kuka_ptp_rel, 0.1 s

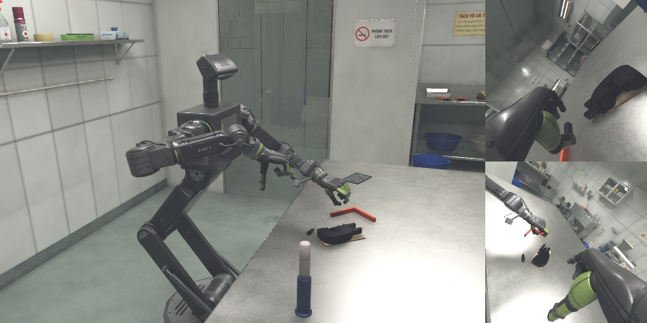R joints 88 92 -75 123 105 -53 -10, 403 -299 285, 16 13 -98, 75 63 21, 69, tips 15 -12 123, 15 101 125, 7 43 74, -10 40 66, -21 39 59. L joints 41 29 -61 99 1 -38 34, 579 26 90, 58 -11 -81, -62 59 -52, 12, tips 17 -28 107, 17 -66 108, 6 -43 74, -10 -40 66, -21 -39 59. Torso joints 394. Base. Camera 762 -1513 749, -36 89 -30, 93 37 -2

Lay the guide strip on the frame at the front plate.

R: GRIP(69.8)
L: PTP_REL {A1 -0.33, A2 -0.97, A3 0.48, A4 0.55, A5 1.88, A6 -2.57, A7 1.25}
L: GRIP(12.3)
